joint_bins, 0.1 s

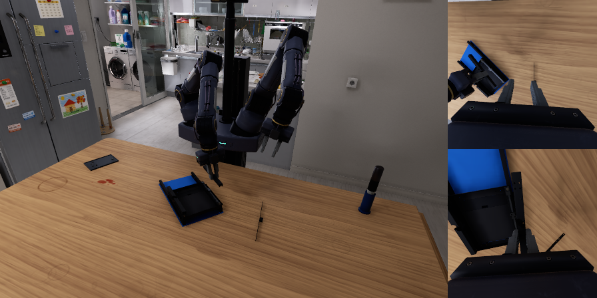R joints -57 71 -37 78 35 52 -32, 460 136 127, -3 14 -99, -72 68 11, 14. L joints 19 15 -3 102 -6 62 -18, 402 340 258, -1 -24 -97, 0 97 -24, 35. Torso joints 552. Base. Camera 1300 502 723, -83 -32 -46, -37 93 3

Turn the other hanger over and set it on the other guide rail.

127 135 128 123 125 128 131 1 125 127 126 128 116 125 135 82 128 128 128 128
